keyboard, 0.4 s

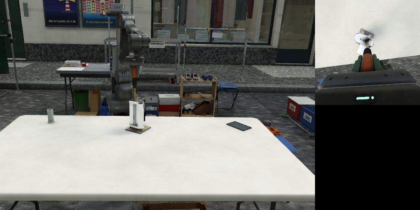R -139 393 1810, 0 100 0, -100 0 4, 29. Base. Camera 1518, 1 31 95, 100 -2 0

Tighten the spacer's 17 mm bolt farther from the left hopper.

> a1 r1 w1 x29
